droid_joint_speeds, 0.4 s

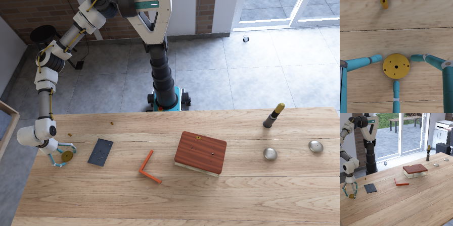R joints 56 53 -64 68 72 -79 -46, 603 -520 774, 0 0 -100, 53 85 0, 75, tips 0 -44 199, 38 22 199, -38 22 199. Torso joints 393. Base. Camera 937 162 1808, -49 -8 -86, -2 100 -9

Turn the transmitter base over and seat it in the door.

[0.00, -0.01, 0.00, -0.01, 0.00, 0.00, 0.00, 0.58, 0.000, 0.006, 0.000, -0.006, -0.002, 0.001, 0.006, -0.003, 0.000, 0.000, 0.000, 0.000, 0.000]
